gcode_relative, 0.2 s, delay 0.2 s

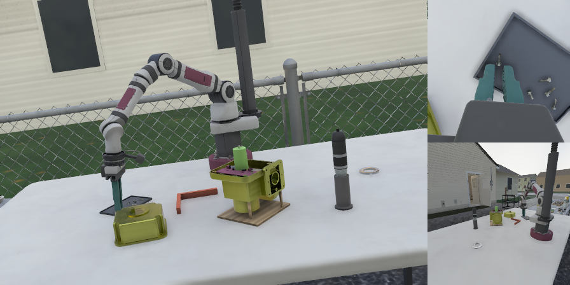R 352 -373 786, -2 -10 -99, -99 12 0, 10. Camera 1689 -28 1258, -97 -2 -23, 2 99 -14

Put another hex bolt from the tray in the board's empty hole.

G91 G1 X-0.2 Y0.1 Z-3.6
